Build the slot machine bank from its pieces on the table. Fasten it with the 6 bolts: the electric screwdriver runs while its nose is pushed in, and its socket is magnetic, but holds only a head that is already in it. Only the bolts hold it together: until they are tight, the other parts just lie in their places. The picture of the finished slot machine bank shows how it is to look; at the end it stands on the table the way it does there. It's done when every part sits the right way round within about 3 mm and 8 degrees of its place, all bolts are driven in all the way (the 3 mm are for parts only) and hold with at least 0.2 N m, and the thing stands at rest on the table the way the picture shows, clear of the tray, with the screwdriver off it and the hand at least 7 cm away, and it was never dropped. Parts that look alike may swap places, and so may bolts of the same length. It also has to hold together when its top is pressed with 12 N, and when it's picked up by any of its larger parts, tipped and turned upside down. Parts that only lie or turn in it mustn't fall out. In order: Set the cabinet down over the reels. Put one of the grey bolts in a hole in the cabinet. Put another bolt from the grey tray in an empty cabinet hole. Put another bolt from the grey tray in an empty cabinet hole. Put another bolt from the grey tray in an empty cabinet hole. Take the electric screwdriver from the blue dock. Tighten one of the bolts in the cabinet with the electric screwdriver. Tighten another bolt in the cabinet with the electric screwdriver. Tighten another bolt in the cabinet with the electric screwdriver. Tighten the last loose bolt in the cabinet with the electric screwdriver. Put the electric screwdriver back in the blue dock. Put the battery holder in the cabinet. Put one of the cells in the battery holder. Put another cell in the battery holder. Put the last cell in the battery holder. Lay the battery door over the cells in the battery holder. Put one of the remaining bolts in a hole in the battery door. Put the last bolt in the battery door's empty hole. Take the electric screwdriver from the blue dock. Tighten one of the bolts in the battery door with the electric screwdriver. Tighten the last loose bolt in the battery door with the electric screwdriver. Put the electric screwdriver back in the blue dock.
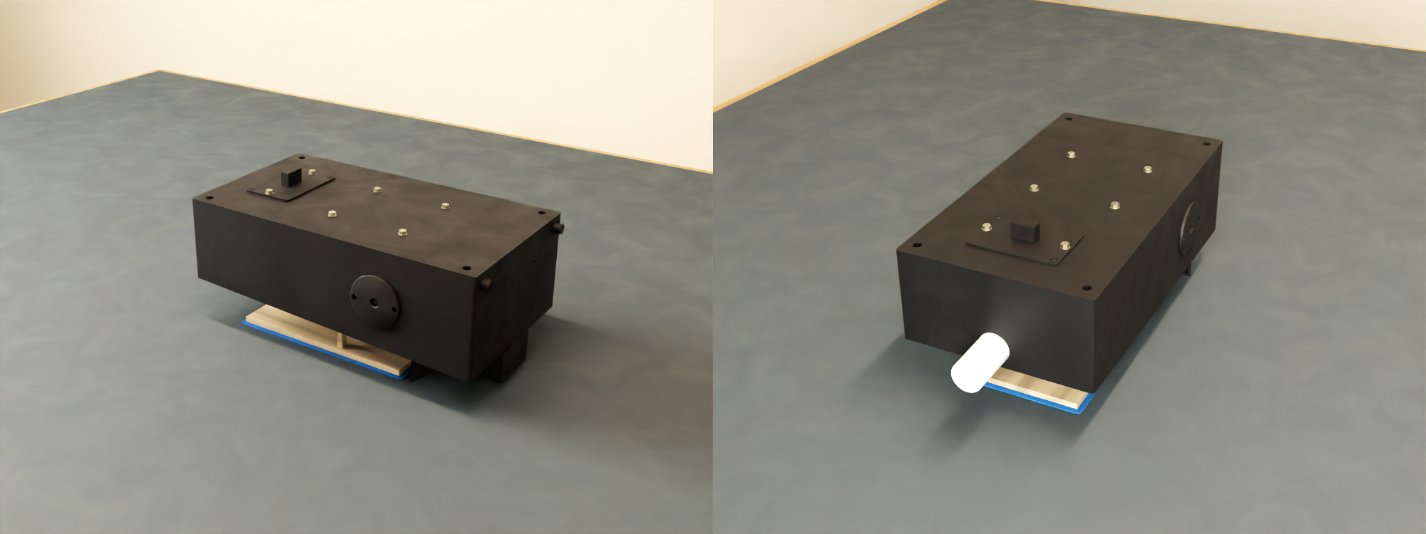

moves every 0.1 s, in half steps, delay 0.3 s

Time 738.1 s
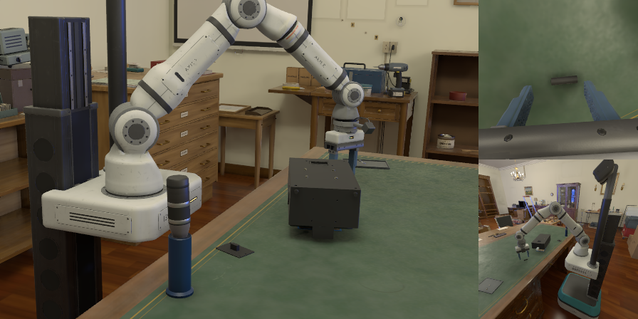C514 R577612643500600500420500440065e504499624

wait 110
R498500499500500500494
R495506497
R493512495501498498487
R493518495
R495520497
R495518497
R496516495
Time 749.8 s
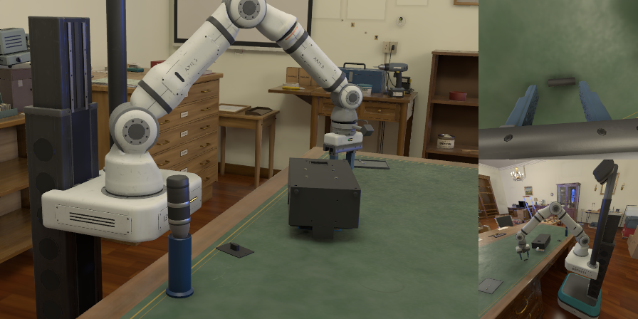C514 R575614642501600500420501439052e504499624

R498510496
R501506498
R500502500
hold
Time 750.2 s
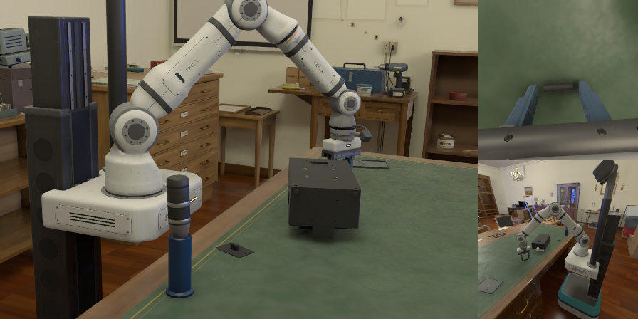C514 R575617642501600500420501439052e505500624

R497500501502500501474
R500500500
hold
R500500500
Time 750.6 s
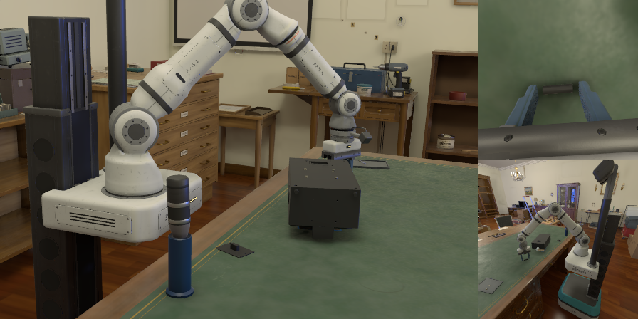C514 R575618641501600500420501439052e505500624

hold
hold
hold
hold
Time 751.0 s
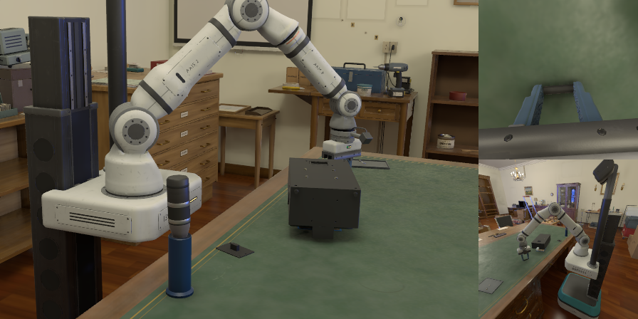C514 R575618641500600501420501440038e505501624

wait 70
R498488499
R498470499
R496452495500492500500
R494442491500480500500
R492446487502472501500
R493454485502466501500
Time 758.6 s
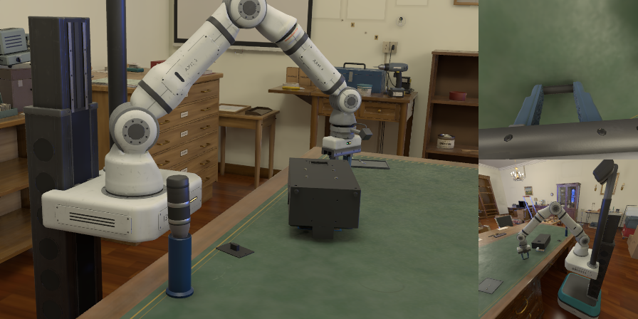C514 R574612641500600501422501438038e502498623

R495466487502464501500
R493472485502464501500
R493476485502462501500
R494480484502462501500
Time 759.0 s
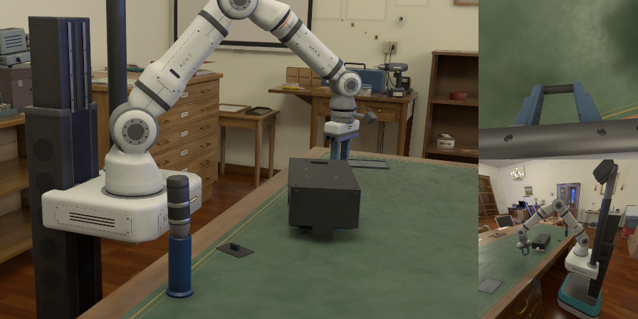C514 R573603639500600502436501423038e498494621

R494482484502464501500
R492480483502464501500
R489478480502464501500
R490480479502464501500
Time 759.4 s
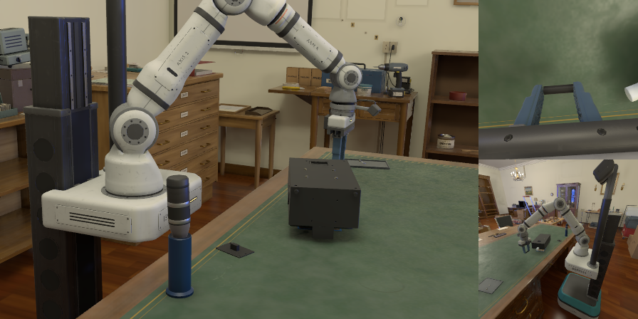C514 R572599635498600503460502409038e495491618

R492482480503462499500
R491482482502462501500
R489482480502464501500
R489484480502464501500
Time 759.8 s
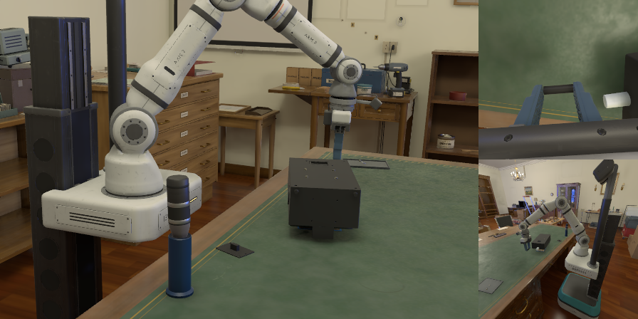C514 R570594631497600504486504401038e493489616

R489484480502462501500
R489484480502462501500
R489486480502464501500
R489488480503464499500
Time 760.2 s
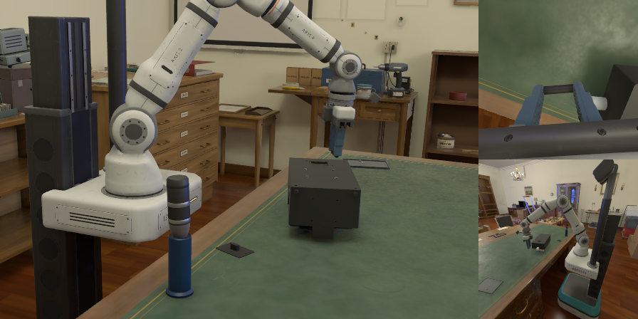C514 R567590627495600505517506402038e489487613

R489488480503464499500
R489488478502464501500
R490488476500462500500
R490490476500462500500
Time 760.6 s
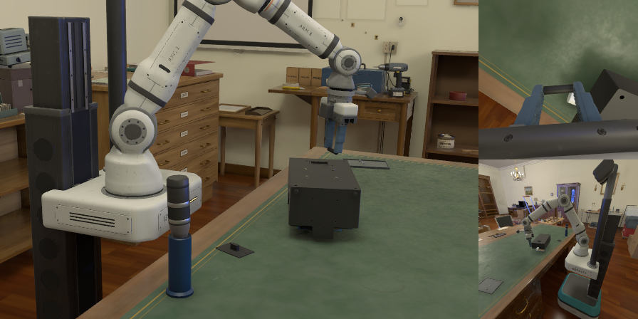C514 R565588623494600505540507409038e487486612

R489490478502464501500
R488490479502464501500
R486488478502464501500
R487488477502462501500
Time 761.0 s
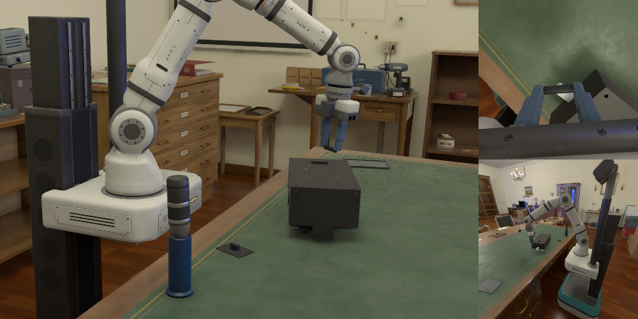C514 R563586619493600504564508423038e485484610

R490488476502462501500
R493490475502464501500
R490490476502464501500
R488490475502464501500
